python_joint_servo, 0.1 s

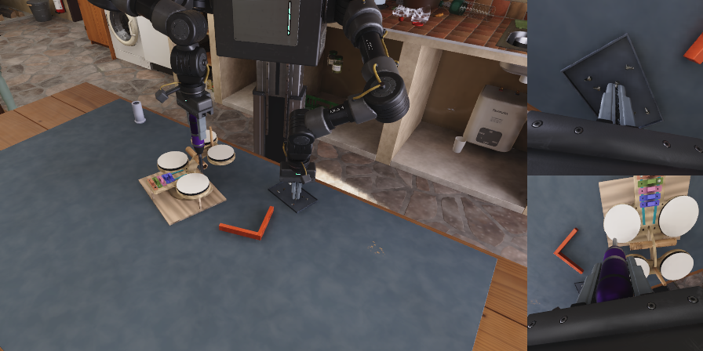R joints 105 14 -110 106 -71 10 35, 488 -102 269, 0 0 -100, -55 -84 0, 35. L joints 70 25 -114 106 -63 -26 2, 391 177 15, 0 0 -100, 23 -97 0, 2. Torso joints 811. Camera 1305 314 823, -76 -20 -62, -26 96 0
right.servo_j([1.838, 0.239, -1.918, 1.846, -1.232, 0.174, 0.602])
right.gripper.move(0.035)
left.servo_j([1.218, 0.430, -1.988, 1.842, -1.098, -0.458, 0.032])
left.gripper.move(0.002)
torso.move(0.811)

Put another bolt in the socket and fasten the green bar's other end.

right.servo_j([1.840, 0.240, -1.917, 1.848, -1.233, 0.175, 0.604])
right.gripper.move(0.025)
left.servo_j([1.217, 0.430, -1.987, 1.841, -1.098, -0.458, 0.039])
left.gripper.move(0.000)
